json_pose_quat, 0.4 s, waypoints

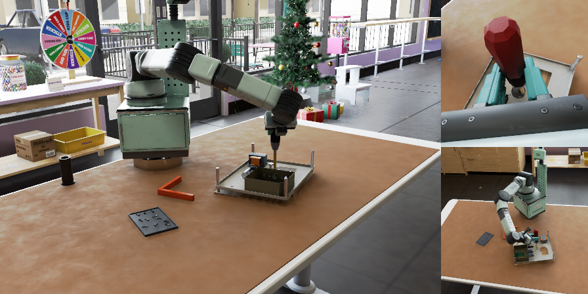R 240 422 184, -84 0 -55, 0 100 0, 31. Camera 1654 178 572, -95 4 -30, 5 100 -2
{"arm": {"position": [0.240, 0.422, 0.184], "rotation": [0.476, 0.000, -0.879, 0.000], "gripper": 0.031}}

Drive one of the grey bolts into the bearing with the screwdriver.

{"arm": {"position": [0.240, 0.422, 0.186], "gripper": 0.000}}
